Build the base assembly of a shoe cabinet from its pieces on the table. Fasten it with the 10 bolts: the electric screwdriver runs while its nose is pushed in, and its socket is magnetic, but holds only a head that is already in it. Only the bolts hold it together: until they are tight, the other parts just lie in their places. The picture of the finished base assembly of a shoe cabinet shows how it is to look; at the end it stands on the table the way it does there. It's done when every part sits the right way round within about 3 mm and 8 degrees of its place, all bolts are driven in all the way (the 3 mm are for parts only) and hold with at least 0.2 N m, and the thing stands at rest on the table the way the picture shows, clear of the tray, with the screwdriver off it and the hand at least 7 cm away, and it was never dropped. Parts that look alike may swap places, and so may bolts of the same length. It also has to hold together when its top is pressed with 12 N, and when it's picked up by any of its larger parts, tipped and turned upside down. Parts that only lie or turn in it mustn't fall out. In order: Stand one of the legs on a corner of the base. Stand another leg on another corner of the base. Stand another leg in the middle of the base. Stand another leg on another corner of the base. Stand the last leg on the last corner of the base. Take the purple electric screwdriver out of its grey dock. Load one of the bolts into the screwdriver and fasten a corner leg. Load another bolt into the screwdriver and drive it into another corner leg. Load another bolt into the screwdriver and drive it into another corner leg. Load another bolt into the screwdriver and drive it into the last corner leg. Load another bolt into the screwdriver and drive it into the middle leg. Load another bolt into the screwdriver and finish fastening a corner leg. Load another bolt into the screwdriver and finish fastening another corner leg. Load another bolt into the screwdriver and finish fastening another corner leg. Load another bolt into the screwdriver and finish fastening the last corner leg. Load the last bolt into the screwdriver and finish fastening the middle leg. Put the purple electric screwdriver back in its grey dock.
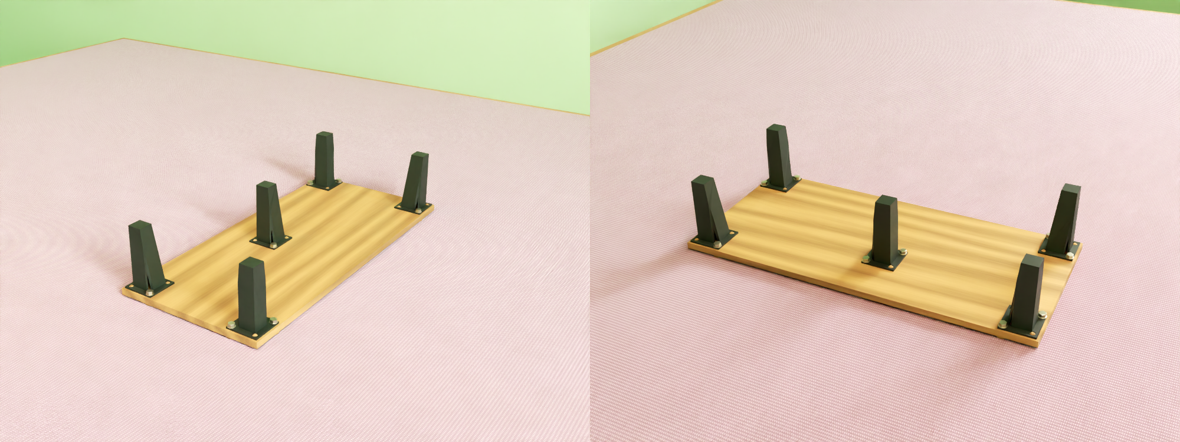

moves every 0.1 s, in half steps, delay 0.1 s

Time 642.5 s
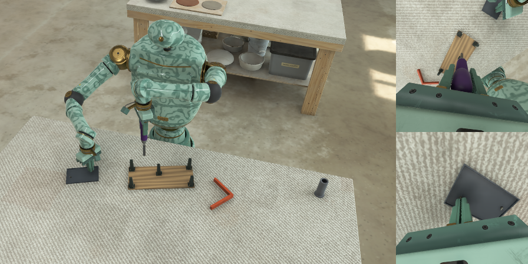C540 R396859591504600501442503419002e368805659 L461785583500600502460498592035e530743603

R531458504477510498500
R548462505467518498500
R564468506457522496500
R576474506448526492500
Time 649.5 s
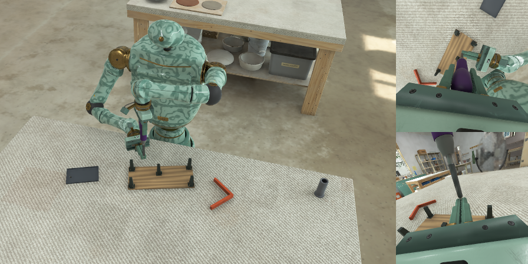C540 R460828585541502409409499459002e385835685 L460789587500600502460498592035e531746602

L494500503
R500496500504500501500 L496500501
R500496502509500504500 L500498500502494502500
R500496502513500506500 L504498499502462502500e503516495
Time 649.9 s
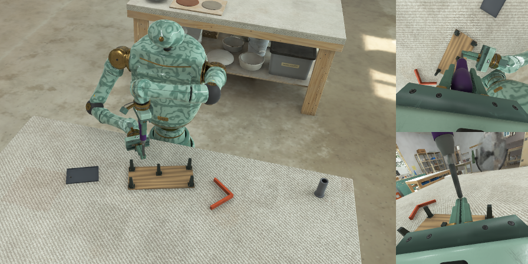C540 R459828585541505409409499459002e384834683 L459789587501600501460499591035e530745602

R501498504516500507500 L504500499500426502500
R498498502516500507500 L500500502500406500500
R501496504515500505500 L500500502500400500500
R501496504509500504500 L500498502500398500500
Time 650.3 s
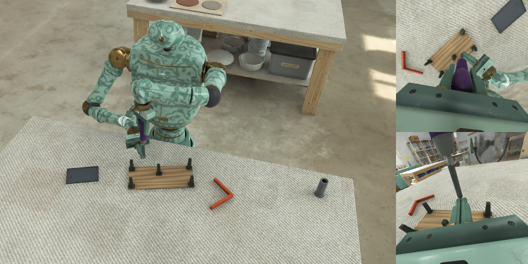C540 R459827585540518410409499459002e381830678 L459789587499600502418498557035e529749601

R500498502 L500498500500398500500
L500500500500398500500
L500498500500404500500
L500498502500440500500
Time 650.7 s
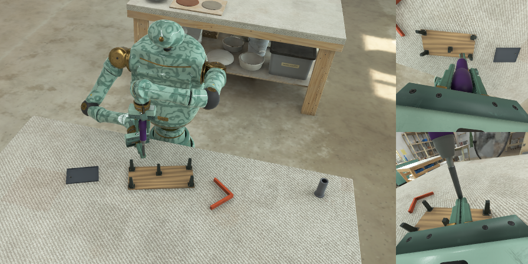C540 R459827586540521411409499459001e381830677 L459789587498600501401498484035e528752601

hold
hold
L500498502500500502500
hold
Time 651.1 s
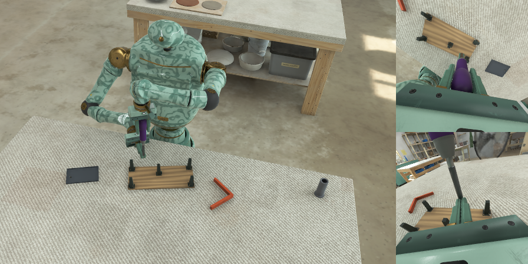C540 R459827586540521411409499459001e381830677 L459789587498600501406499467035e528752601

hold
hold
hold
hold
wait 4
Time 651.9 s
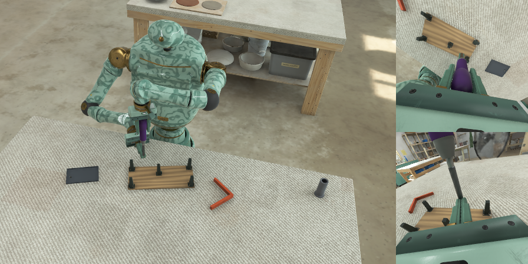C540 R459827586540521411409499459001e381830677 L459789587498600501406498467035e528752601

hold
hold
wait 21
R500500500500500500514
R500500500500500500508
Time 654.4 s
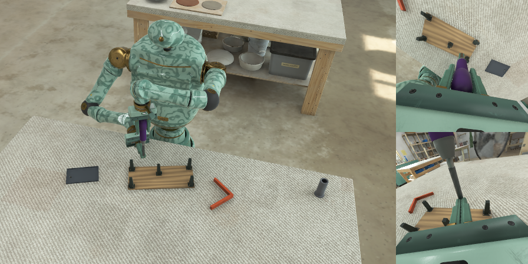C540 R459827586540521411409499459006e381830677 L459789587498600501406498467035e528752601

hold
hold
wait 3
R499498504
R498498511
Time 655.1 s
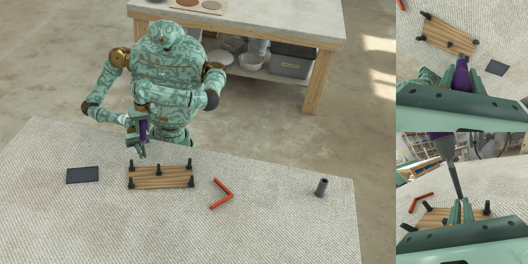C540 R459828586540521411409499459007e381830677 L459789587498600501406498467035e529753601

R495500517504500499500 L500494502
R492504524508500500500 L500490502e498502500
R495512525519504503500 L496490503500502500500
R500522522531508504493 L487494505500504500500
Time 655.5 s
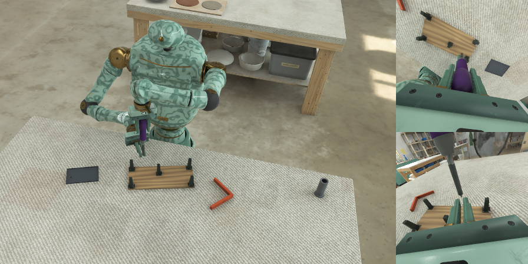C540 R458828590540525412409501459007e380829679 L459788587498600501406498467035e528753601

R510536519542516506500 L473506507500508500500
R520550519546526508500 L457524512498514500500
R528564517536536508500 L444542515498518500500
R532570516518540509500 L438554516500522500500
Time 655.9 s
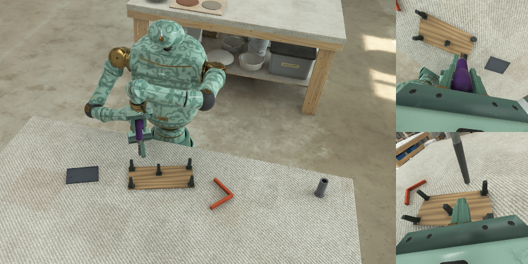C540 R460838593526551418404507474000e394836675 L452792588498600501403498475035e520755602

R527568515502538510500 L444560517500520500500
R522560510492530510500 L456560514500516500500
R515548503489518506500 L474558511500510500500
R506536499493508503500 L489558508
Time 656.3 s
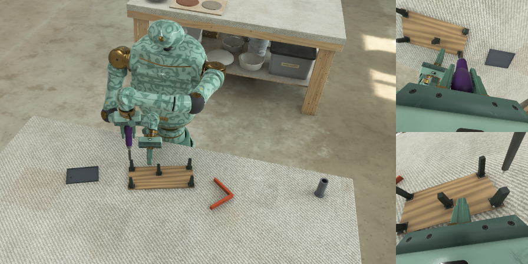C540 R465852596502553415400501499000e408841680 L441805591498600501401499488035e511763604

R502526498 L498552509
R502518500 L501544508
R500510500 L503532506
R498506500500500500500 L503520504
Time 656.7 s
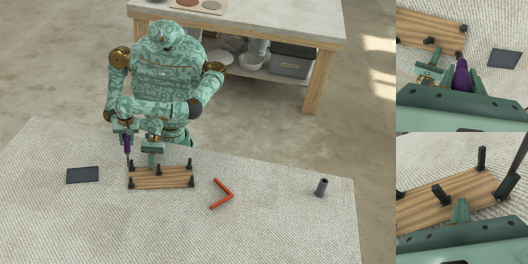C540 R466856595500551414400501501000e408841680 L441816593498600501401498488035e512769603

L502510502
R500508500
hold
hold
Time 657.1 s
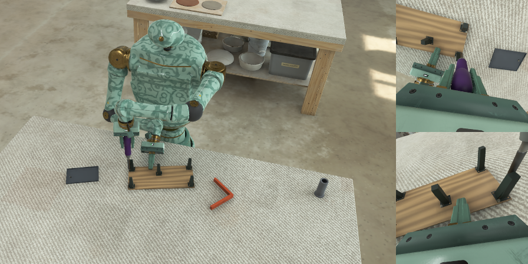C540 R466856595500550413400501501000e408841680 L441818593498600501401499488035e512770603

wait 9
L500498502
L500502500
L502504500
L502504502
L503502504
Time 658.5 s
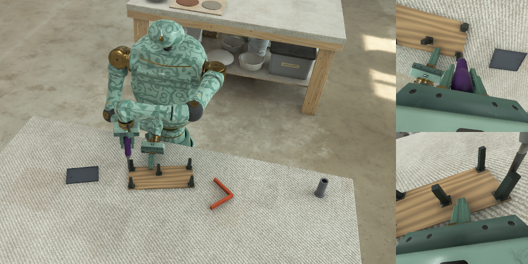C540 R466856595500550413400501501000e408841680 L441819593498600501401499488035e513771603

hold
L500502502
L500502500
L500502500
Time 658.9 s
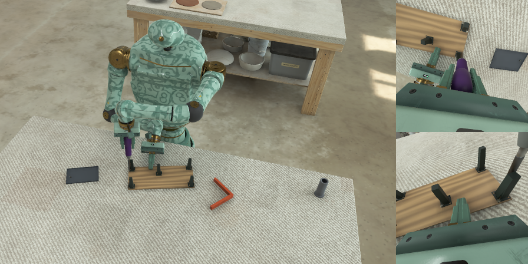C540 R466856595500550413400501501000e408841680 L441820593498600501401499488035e513771603

L500502500
L500502500
L500500500
hold
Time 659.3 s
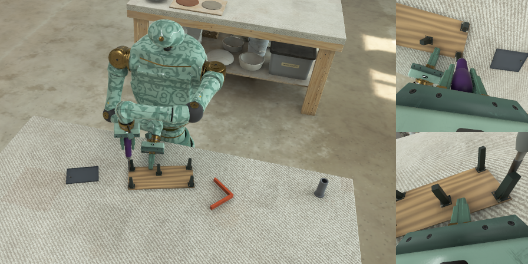C540 R466856595500550413400501501000e408841680 L441821593498600501401499488035e513772603

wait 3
L500498500
L500502500
L500504500
L500504500
L500506500
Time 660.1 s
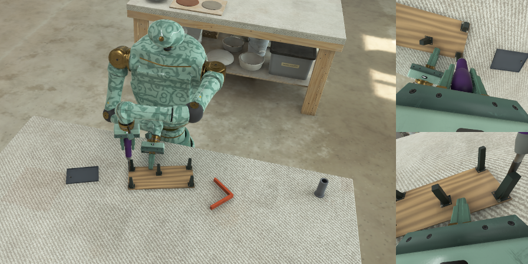C540 R466856595500550413400501501000e408841680 L441821593499600501401499488035e513772603

L500508500
L500508500
L500508500
L500508500
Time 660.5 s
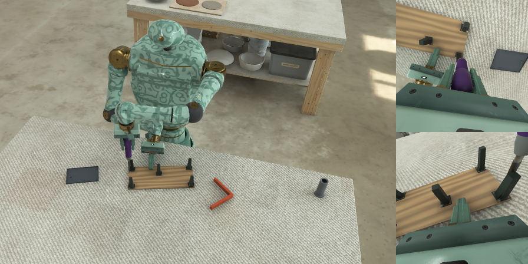C540 R466856595500550413400501501000e408841680 L441822593499600501401499488035e513773603

L500508500
L500508500500500502500
L500508500
hold
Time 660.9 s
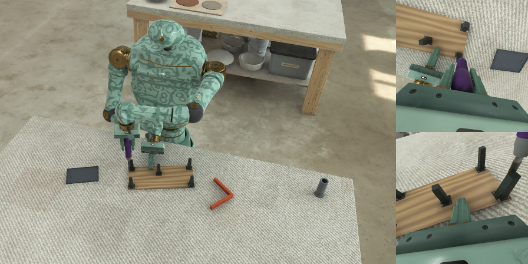C540 R466856595500550413400501501000e408841680 L441822593498600501401498488035e513773603

hold
hold
L500508498
L500510498
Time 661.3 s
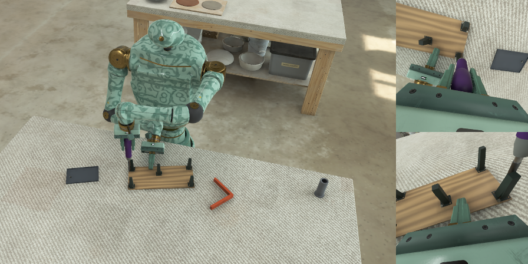C540 R466856595500550413400501501000e408841680 L441823593498600501401499488035e513773603

L500510500
hold
hold
hold
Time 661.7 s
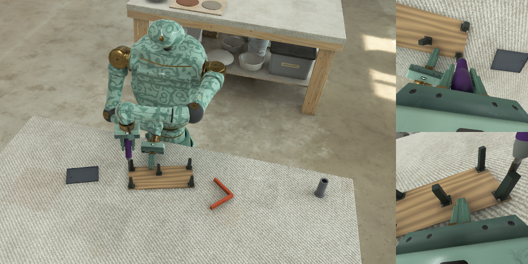C540 R466856595500550413400501501000e408841680 L441823593498600501401498488035e513773603

hold
L498510500
hold
hold
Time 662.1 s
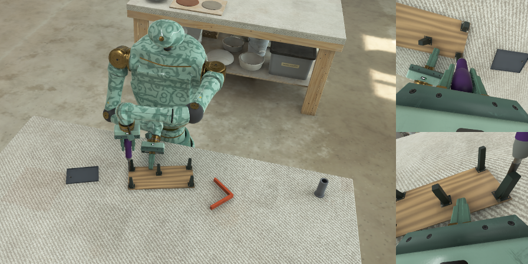C540 R466856595500550413400501501000e408841680 L441823593498600501401499488035e513773603

L500508500
hold
hold
hold
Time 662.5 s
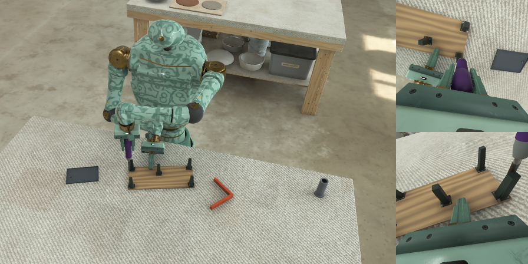C540 R466856595500550413400501501000e408841680 L441823593498600501401498488035e513773603

L500508498e500514502
hold
hold
L500508500
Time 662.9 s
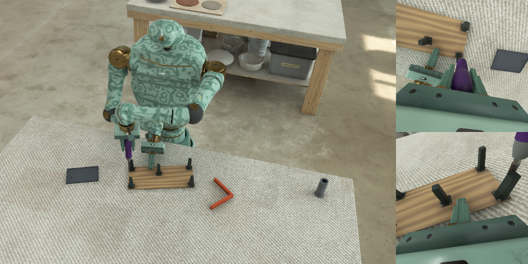C540 R466856595500550413400501501000e408841680 L441823593498600501401499488035e513774603

hold
hold
hold
hold
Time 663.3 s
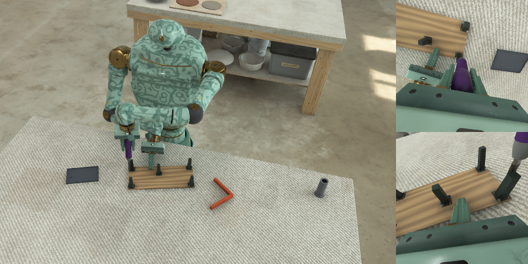C540 R466856595500550413400501501000e408841680 L441823593498600501401498488035e513775603

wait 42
L500506500
L500500500
L500494500
L498486500
L498474498
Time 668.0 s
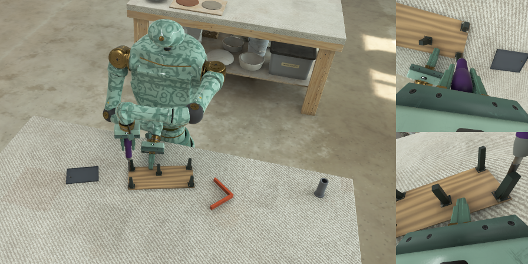C540 R466856595500550413400501501000e408841680 L441822593498600501401498488035e513774603

R498504502 L498452498500502500500
R499498504 L497440496
R499484506 L501434494500510500500
R498466509498500498514 L508434490500522500500
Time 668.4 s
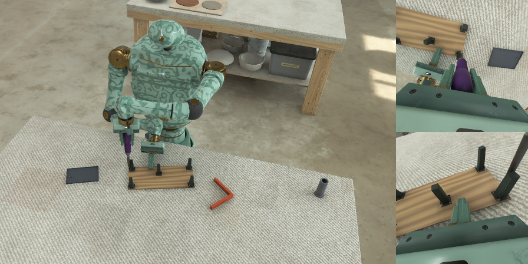C540 R465855595500551414400500501000e408841681 L441811592498600501400498492035e512766603

R491454506489496496509 L520438488500542500500
R481448497480490492500 L530446486500558500500
R469450487469482487500 L538452485500570500500
R457456479459474485500 L544456484500576500500
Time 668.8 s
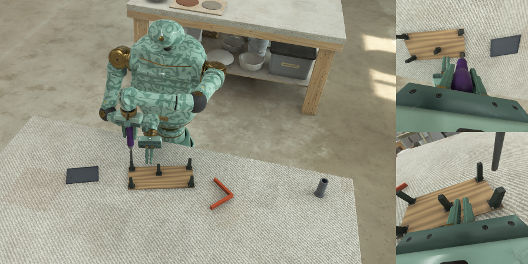C540 R463846596507541409400505495008e403840681 L446800590499600502403498525035e516758603

R450460475457464490500 L543454482500578500500
R447464475460456493500 L541454482500578500500e538466499
R441470478467448500500 L540458484500574500500
R438478483476444511500 L536464487500564500500
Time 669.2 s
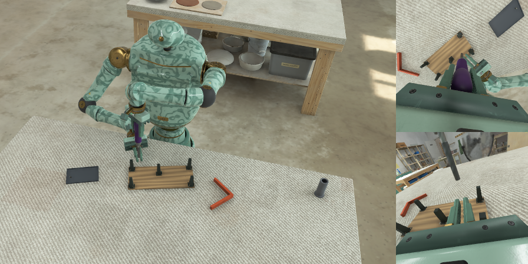C540 R451837590539510409408505461008e371824681 L456790585500600502438498578035e526748602

R434486486486442521500 L529470491500548500500
R433494488495444529500 L519480494500530500500
R427502489503448538500 L509490496500516500500
R423506490510454545500
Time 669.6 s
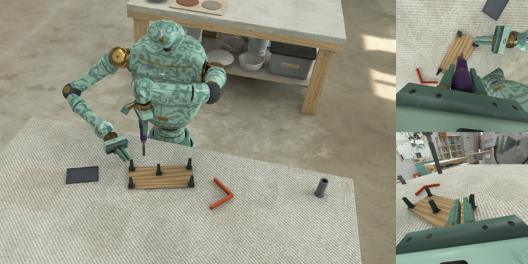C540 R437835587569517430431486429008e356807682 L461786584500600502460498592035e530744603

R421510490517460548500e466410470
R421514490522468551500
R417520489526476552500
R410522488530484553500
